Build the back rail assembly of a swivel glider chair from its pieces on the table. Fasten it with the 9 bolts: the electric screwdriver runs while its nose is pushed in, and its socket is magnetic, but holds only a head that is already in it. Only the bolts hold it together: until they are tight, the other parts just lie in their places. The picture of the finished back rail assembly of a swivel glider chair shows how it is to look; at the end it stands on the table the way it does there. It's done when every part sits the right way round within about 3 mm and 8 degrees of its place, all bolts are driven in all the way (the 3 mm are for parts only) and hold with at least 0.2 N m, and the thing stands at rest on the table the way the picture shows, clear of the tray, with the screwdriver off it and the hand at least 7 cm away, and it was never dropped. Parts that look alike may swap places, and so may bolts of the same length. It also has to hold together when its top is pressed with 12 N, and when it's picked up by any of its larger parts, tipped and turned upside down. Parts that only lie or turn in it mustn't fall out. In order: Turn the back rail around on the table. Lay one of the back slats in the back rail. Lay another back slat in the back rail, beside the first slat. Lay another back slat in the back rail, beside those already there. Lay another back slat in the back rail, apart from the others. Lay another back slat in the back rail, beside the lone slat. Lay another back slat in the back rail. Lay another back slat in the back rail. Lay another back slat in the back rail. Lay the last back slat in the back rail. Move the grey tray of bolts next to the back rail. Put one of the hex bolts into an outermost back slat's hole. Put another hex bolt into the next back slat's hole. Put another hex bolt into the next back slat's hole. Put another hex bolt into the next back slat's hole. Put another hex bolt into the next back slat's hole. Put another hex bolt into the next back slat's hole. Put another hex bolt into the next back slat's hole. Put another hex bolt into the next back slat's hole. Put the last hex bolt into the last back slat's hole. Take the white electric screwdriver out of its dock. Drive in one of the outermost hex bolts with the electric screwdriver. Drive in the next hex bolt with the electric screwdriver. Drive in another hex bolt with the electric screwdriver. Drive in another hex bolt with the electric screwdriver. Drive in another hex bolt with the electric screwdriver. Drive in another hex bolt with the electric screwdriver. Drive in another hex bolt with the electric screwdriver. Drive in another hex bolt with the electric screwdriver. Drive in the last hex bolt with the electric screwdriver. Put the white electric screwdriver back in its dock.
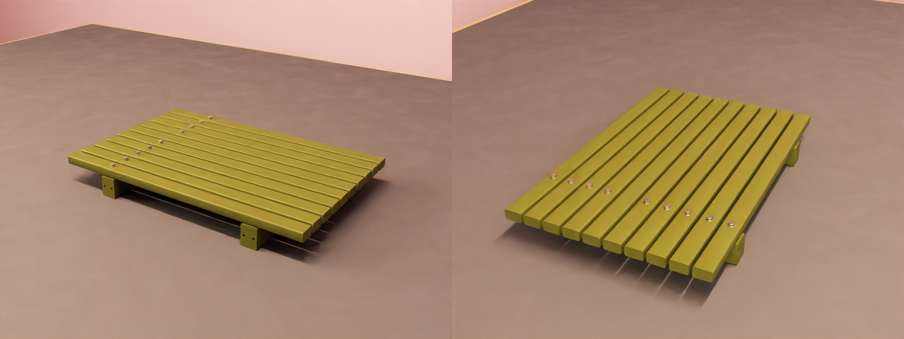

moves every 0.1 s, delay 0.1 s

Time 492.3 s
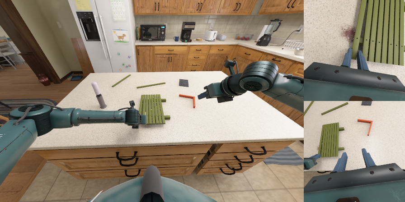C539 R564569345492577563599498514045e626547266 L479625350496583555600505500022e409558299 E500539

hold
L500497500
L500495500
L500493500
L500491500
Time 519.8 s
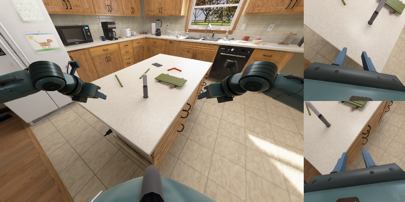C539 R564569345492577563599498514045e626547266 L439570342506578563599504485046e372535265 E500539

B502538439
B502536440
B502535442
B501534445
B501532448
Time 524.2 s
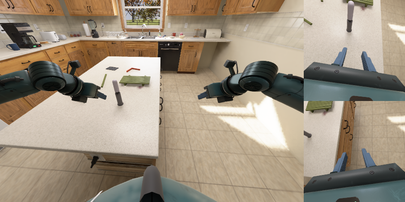C539 R564569345492577563599498514045e626547266 L439570342506577563599504485046e372535265 E500539

B497523572
B497525575
B497525576
B497524574
B497522569
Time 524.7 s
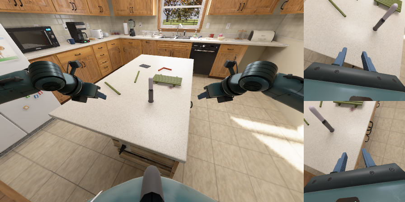C539 R564569345493577563599498514045e626547266 L439570342506577563599504485046e372535265 E500539

B497520562
B498517553
B499514542
B499510530
B500505516
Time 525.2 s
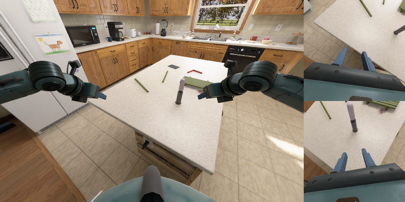C539 R564569345493577563599498514045e626547266 L439570342507577563599504485046e372535265 E500539

B501501508
B504501511
B507502524
B511504539
B515505551
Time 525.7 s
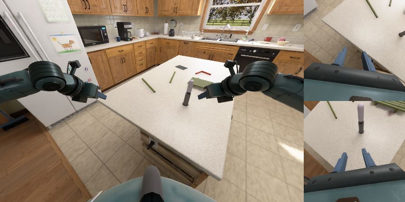C539 R564569345492577563599498514045e626547266 L439570342506577563599504485046e372535265 E500539

B518507561
B520508568
B522508573
B522508575
B522508576
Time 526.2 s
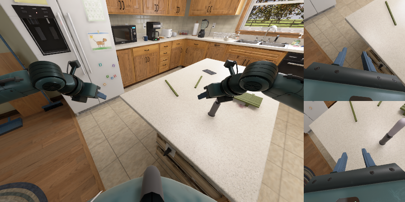C539 R564569345492577563599498514045e626547266 L439570342506577563599504485046e372535265 E500539

B521508574
B520508569
B518507562
B516506553
B512504541
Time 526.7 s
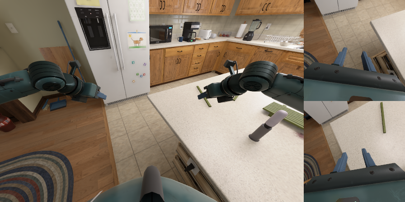C539 R564569345493577563599498514045e625547269 L439570342507577563599504485046e371535263 E500539

B508503529
B504501516
hold
hold
hold
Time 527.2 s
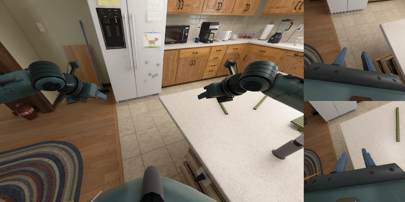C539 R564569345493577563599498514045e626547266 L439570342507577563599504485046e372535265 E500539

hold
hold
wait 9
R502502501
R507504503501501501500
R515509506503502502500
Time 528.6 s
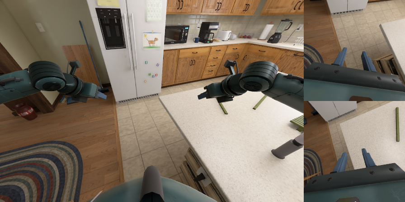C539 R564570345492577563599498514045e626547266 L439570342506577563599504485046e372535265 E500539

R524515509504504503500
R532521512505505504500
R537524515507505505500
R540525516508506505500
R541526516507506505500
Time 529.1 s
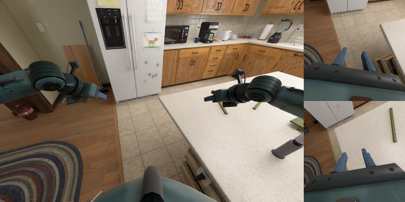C539 R577578350492571570600503507045e631547254 L439570342506577563599504485046e372535265 E500539

R541526516507506505500
R542526515507506504500
R543526514507506502500
R543525514506506499500
R542526515505506497500
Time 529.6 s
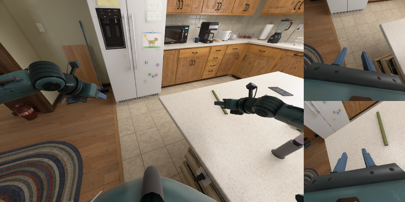C539 R600592358496561579599511497045e633547246 L439570342506577563599504485046e372535265 E500539

R541527516505506496500
R542528516505506495500
R542527515505505495500
R540524514505505495500
R536521513504505495500
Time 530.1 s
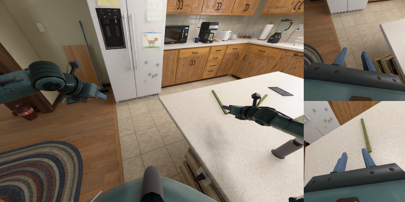C539 R623607367508553584599504488045e631553249 L439570342506577563599504485046e372535265 E500539

R528517511503504496500
R518511507502503498500
R510506504502502499500
hold
hold
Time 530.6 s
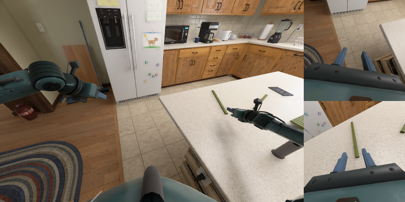C539 R636615371516548586598499482045e628561253 L439570342506577563599504485046e372535265 E500539

hold
R500500500
hold
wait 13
R500500500500500500503
R501502503
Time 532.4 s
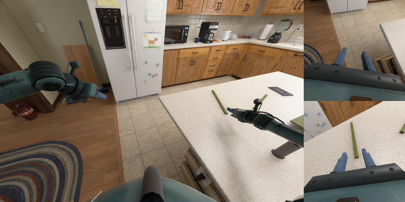C539 R636615371516548586598499482045e628561253 L439570342506577563599504485046e372535265 E500539

R501505508500500500490
R502509515
R502513523499500500488
R503514527
R503515529
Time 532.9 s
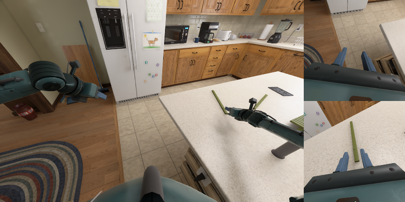C539 R637619379516548586598499482036e625563259 L439570342506577563599504485046e372535265 E500539

R503516525
R502515520
R502513512
R501512507
R501511503
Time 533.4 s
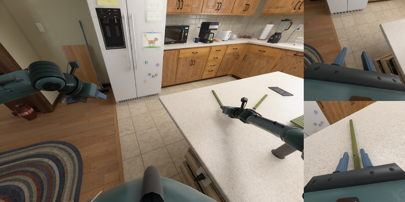C539 R638627389516549586598499482036e615565275 L439570342506577563599504485046e372535265 E500539

R500508502
R500505501
hold
hold
R500501500500500500478
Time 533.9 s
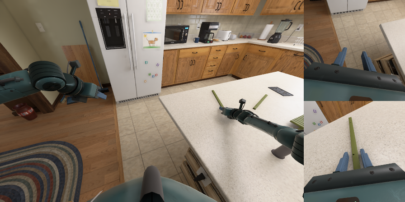C539 R638630390516548586598499482036e612566278 L439570342506577563599504485046e372535265 E500539

hold
hold
hold
R500501500
R500501500500500500491
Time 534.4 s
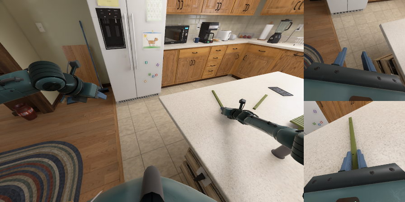C539 R638630390516548586598499482017e612566278 L439570342506577563599504485046e372535265 E500539

R500501500500500500491
R500501500500500500491
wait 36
R500499500
R500496500
R500489500
R501480500
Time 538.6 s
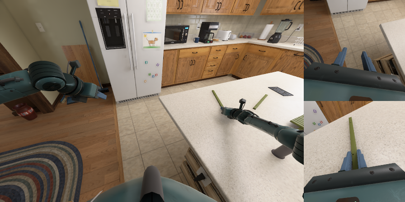C539 R638629390516549586598499482017e612566278 L439570342506578563599504485046e372535265 E500539

R499473499
R495467497
R488464493501498500500
R481465489501497500500
R473469484501496500500
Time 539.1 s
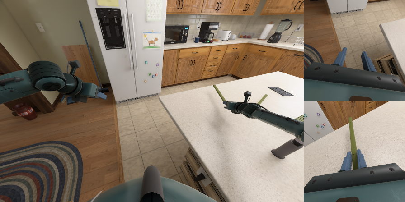C539 R635613388515548586599499483017e621558271 L439570342506577563599504485046e372535265 E500539

R466472480501496500500
R462475478501495500500
R460476477502495500500
R460477477502495500500
R459477477501495500500
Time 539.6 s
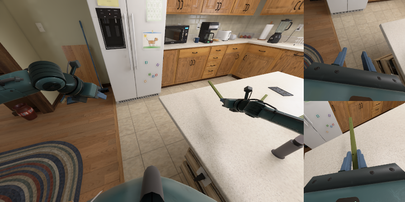C539 R616599377509546588600499491017e628552258 L439570342506578563599504485046e372535265 E500539

R459477477501494500500
R460477477501494501500
R460477477501495501500
R459476477501495500500
R459475477502495500500
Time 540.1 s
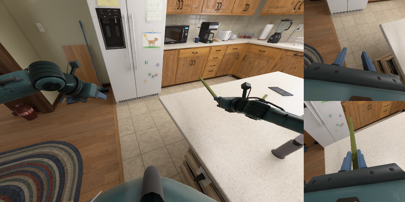C539 R594586364500545589600499500017e632548251 L439570342506577563599504485046e372535265 E500539

R462475478502495500500
R462474478501495500500
R460474477501495500500
R462476479501495501500
R467481482501496501500
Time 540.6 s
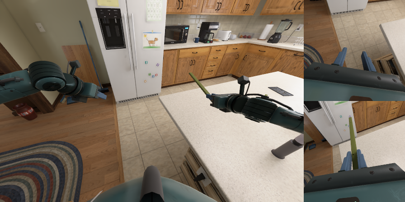C539 R573572352493543590600499509017e632546250 L439570342506577563599504485046e372535265 E500539

R475486487501497500500
R483490491501497500500
R491494495
hold
hold
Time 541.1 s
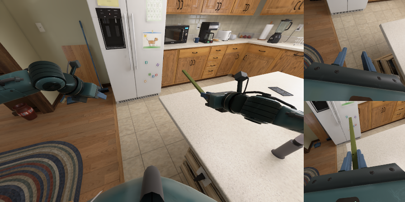C539 R563566347488542590599499513017e631546253 L439570342506577563599504485046e372535265 E500539

hold
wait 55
B496499501
B489497504
B481494507
B474492510
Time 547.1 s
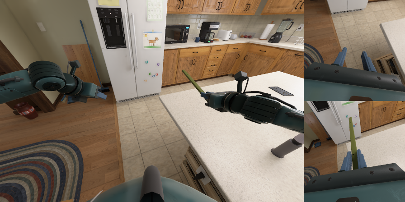C539 R563566347488542590599499513017e631546253 L439570342506578563599504485046e372535266 E500539

B467490513
B460488516
B454486518
B448484520
B444483522
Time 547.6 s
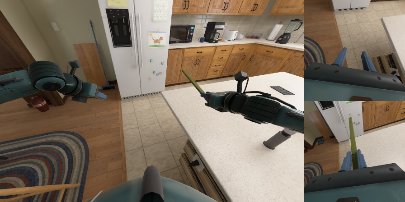C539 R563566347488542590599499513017e631546255 L439570342506577563599504485046e372535269 E500539

B440481524
B436480525
B433479526
B432479527
B431478527
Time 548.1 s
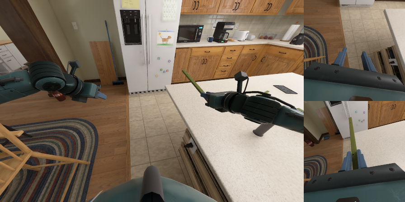C539 R563566347488542590599499513017e631546255 L439570342506577563599504485046e372535270 E500539

B431478527
R500500500 B432479526
B434480526
B437480525
B441481524
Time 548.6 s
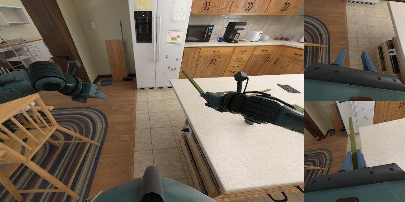C539 R563566347488542590599499513017e631546255 L439570342506577563599504485046e372535270 E500539

B444482522
B449484520
B455487517
B461489515
B467490513
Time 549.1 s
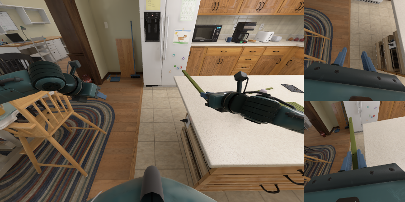C539 R563566347488542590599499513017e631546255 L439570342506577563599504485046e372535268 E500539

B474492510
B482495507
B490497504
hold
B500499500
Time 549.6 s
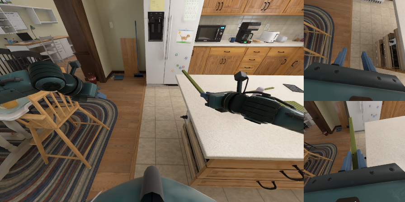C539 R563566347488542590599499513017e631546253 L439570342506577563599504485046e372535265 E500539

B501497500
B500494500
B499492500
B499490500
B500489500
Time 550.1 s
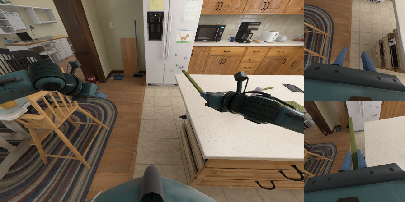C539 R563566347488542590599499513017e631546253 L439570342506577563599504485046e372535265 E500539

B500487500
B500485500
B500483500
B500481500
B500479500
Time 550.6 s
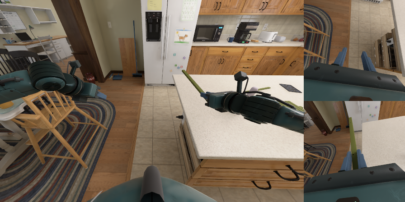C539 R563566347488542590599499513017e630546253 L439570342506577563599504485046e371535265 E500539

B499477500
B499476500
B500474500
B500473500
B500471499
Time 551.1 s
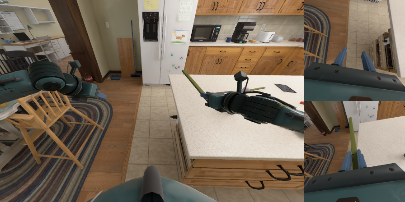C539 R563566347488542590599499513017e630546253 L439570342506577563599504485046e371535265 E500539

B500470499
B500468500
B500467500
B500466500
B500465500
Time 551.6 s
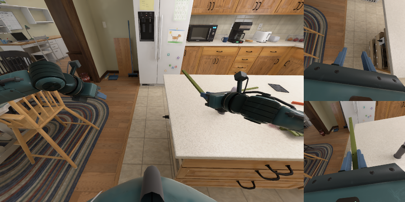C539 R563566347488542590599499513017e629546253 L439570342506577563599504485046e370535265 E500539

B499464500
B499463500
B500462500
B500461500
B500460500
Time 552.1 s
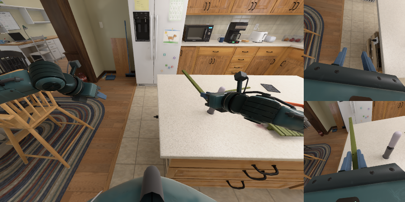C539 R563566347488542590599499513017e629546253 L439570342506577563599504485046e370535265 E500539

B500460500
B500460499
B499459499
B499458500
B500459500
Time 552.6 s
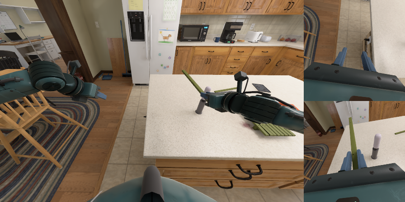C539 R563566347488542590599499513017e629546253 L439570342506578563599504485046e370535265 E500539

B500459500
B500459500
B500459500
B500459500
B500459500
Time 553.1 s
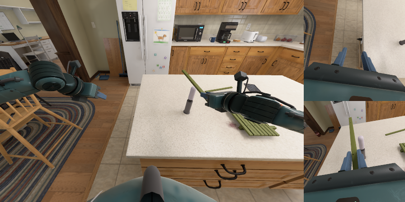C539 R563566347488542590599499513017e629546253 L439570342506577563599504485046e370535265 E500539

B499460500
B499460499
B500461499
B500462500
B500463500
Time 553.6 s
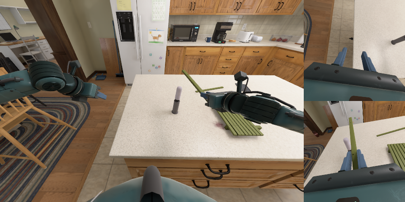C539 R563566347488542590599499513017e629546253 L439570342506577563599504485046e370535265 E500539

B500464500
B500464500
B500465500
B500466500
B499468500
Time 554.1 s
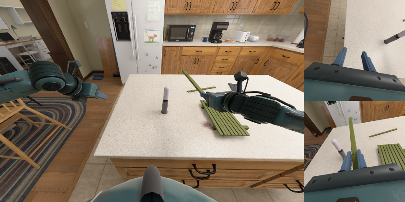C539 R563566347488542590599499513017e629546253 L439570342506577563599504485046e370535265 E500539

B499469500
B500471500
B500472500
B500474500
B500476499
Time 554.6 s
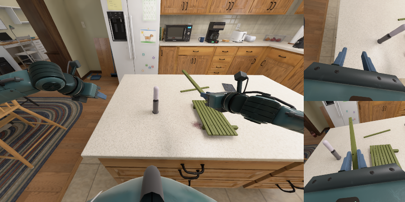C539 R563566347488542590599499513017e630546253 L439570342506578563599504485046e371535265 E500539

B500477499
B500478500
B500480500
B500482500
B500484500
